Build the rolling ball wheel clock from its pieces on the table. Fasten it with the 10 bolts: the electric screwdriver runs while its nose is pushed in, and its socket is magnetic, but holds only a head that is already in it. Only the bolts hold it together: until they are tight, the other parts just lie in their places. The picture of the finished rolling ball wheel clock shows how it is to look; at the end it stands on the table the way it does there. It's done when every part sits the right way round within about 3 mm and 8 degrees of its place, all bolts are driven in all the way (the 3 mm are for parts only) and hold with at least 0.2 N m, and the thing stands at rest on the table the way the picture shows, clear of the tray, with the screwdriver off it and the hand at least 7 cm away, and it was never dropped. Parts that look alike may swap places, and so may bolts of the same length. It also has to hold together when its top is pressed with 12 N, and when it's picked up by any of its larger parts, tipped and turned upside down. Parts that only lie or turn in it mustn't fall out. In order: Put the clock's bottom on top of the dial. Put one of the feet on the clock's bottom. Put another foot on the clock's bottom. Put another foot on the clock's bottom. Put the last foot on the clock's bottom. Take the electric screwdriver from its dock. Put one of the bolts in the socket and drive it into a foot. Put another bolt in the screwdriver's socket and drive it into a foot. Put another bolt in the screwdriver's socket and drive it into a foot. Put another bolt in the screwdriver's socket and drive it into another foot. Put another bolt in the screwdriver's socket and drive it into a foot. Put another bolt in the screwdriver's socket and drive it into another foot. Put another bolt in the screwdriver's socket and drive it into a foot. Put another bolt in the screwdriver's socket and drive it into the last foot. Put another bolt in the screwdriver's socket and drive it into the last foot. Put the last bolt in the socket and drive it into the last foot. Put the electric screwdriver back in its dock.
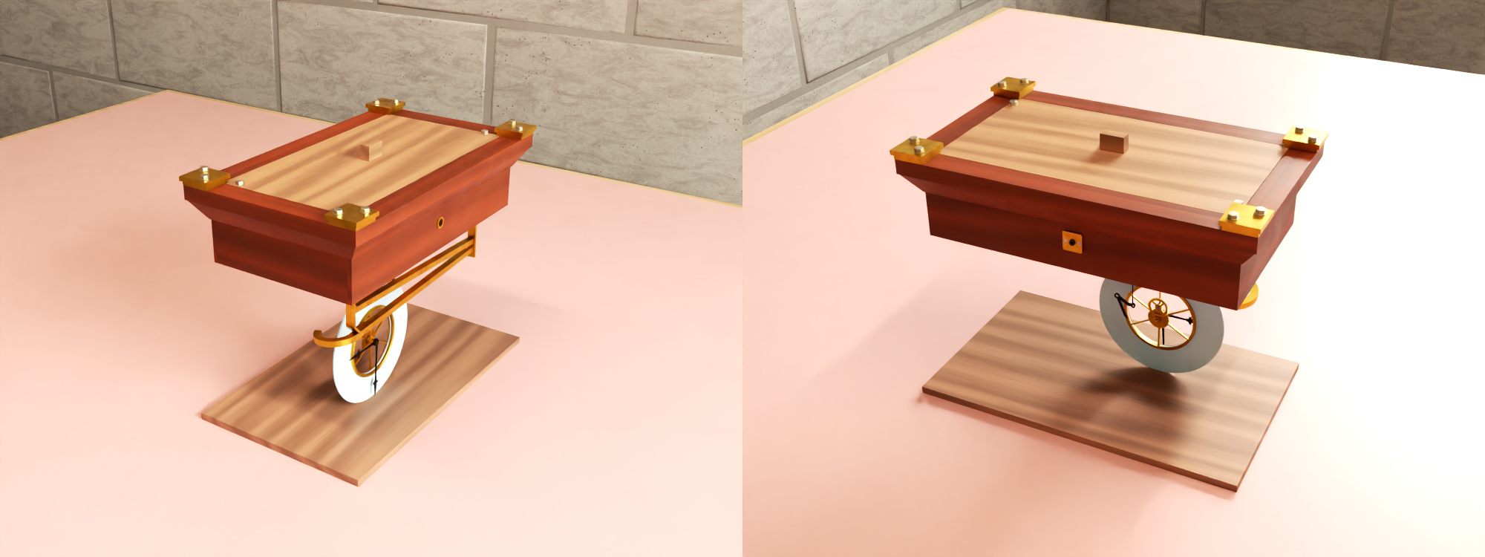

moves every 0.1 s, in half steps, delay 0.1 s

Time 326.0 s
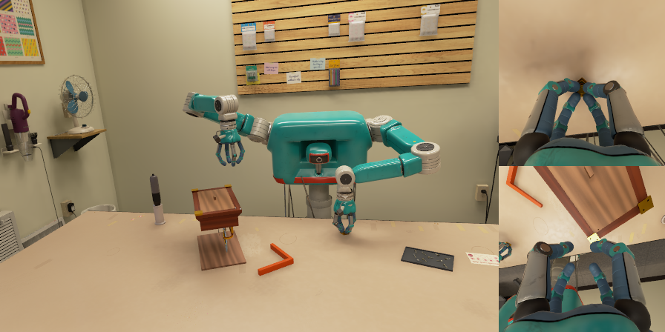C516 R477585571500600500467500594038t500474623i525500623m500526623r475500623e440535633 L581657559500600500406500466010t500511621i513500622m500488622r488500622e652589555

hold
hold
hold
hold
hold
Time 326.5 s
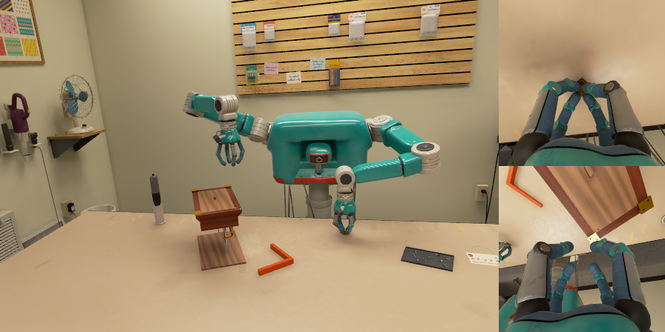C516 R477585571500600500467500594038t500474623i525500623m500526623r475500623e440535633 L581657559500600500406500466010t500511621i513500622m500488622r488500622e652589555

hold
hold
hold
hold
hold
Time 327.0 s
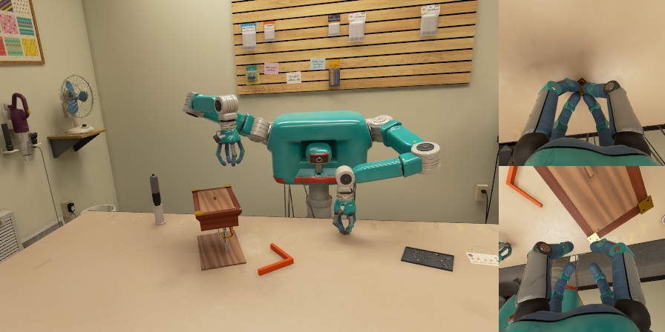C516 R477585571500600500467500594038t500474623i525500623m500526623r475500623e440535633 L581657559500600500406500466010t500511621i513500622m500488622r488500622e652589555

hold
hold
hold
hold
hold
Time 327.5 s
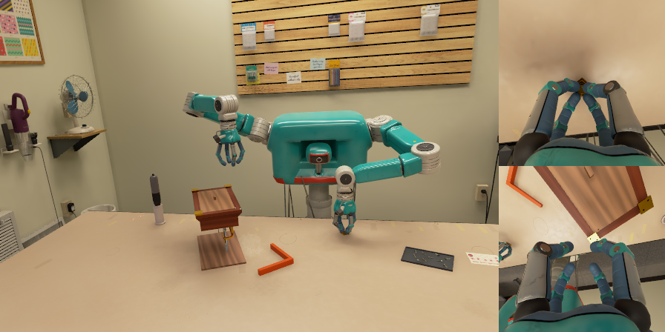C516 R477585571500600500467500594038t500474623i525500623m500526623r475500623e440535633 L581657559500600500406500466010t500511621i513500622m500488622r488500622e652589555

hold
hold
hold
hold
hold
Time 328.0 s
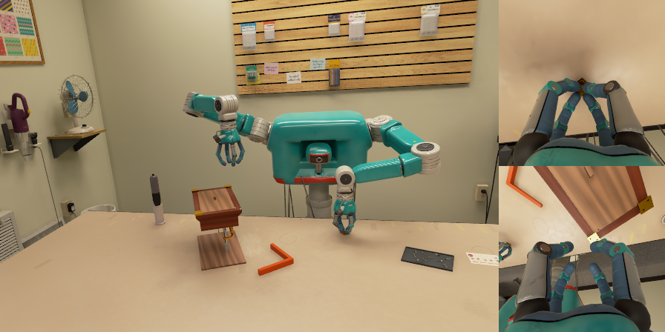C516 R477585571500600500467500594038t500474623i525500623m500526623r475500623e440535633 L581657559500600500406500466010t500511621i513500622m500488622r488500622e652589555

hold
L499494502
L499490502
L499482502
L502472501499500502500
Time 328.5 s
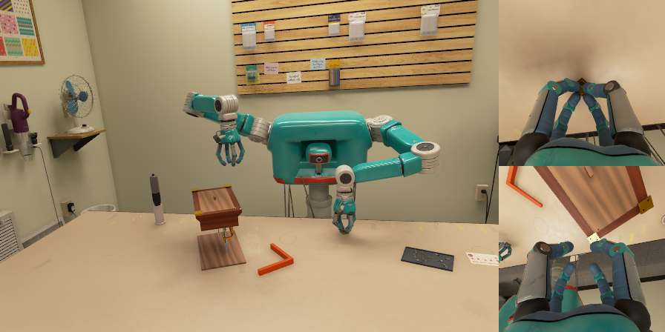C516 R477585571500600500467500594038t500474623i525500623m500526623r475500623e440535633 L581655559500600500406500466010t500511621i513500622m500488622r488500622e652588555

R501494503 L502464501500500504500
R502490501 L499456497503500508500
R504484500499500497500 L497454497503500512500
R509480500497498492500 L496458494502500514500
R513480499497496488500 L495462491502500516500
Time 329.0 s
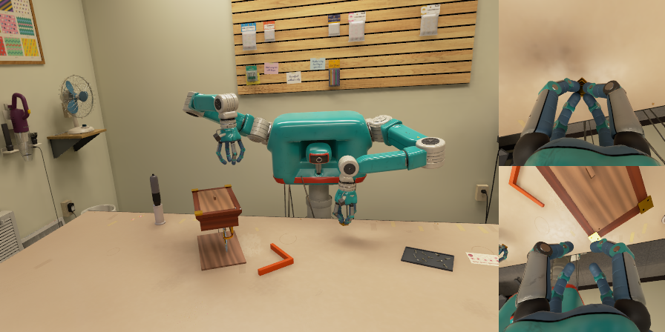C516 R478583571503600499466502594038t500474623i525500623m500526623r475500623e440535633 L580645558491600501406492466010t500511621i513500622m500488622r488500622e657584555

R519486497497494483500 L494462489503500519500
R523492497494492478500 L495462487505500519500
R528496495493492475500 L494460489505500519500
R528498495493492475500 L493458490503500517500
R527498494493492475500 L492458492503500517500
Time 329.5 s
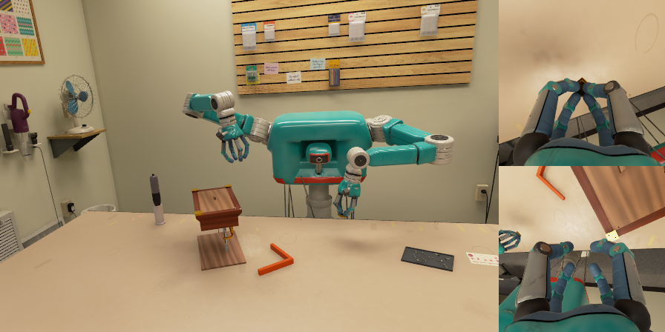C516 R485582569523597495461514591038t500474623i525500623m500526623r475500623e438537634 L578635555474596504409477466010t500511621i513500622m500488622r488500622e664582557

R527498494493492475500 L491458491503500519500
R528498495492492474500 L494456489503500519500
R530498496492494474500 L494456489505500519500
R528498495492494474500e495506507 L494458489505500519500
R527498492492492474500 L496460489503500519500
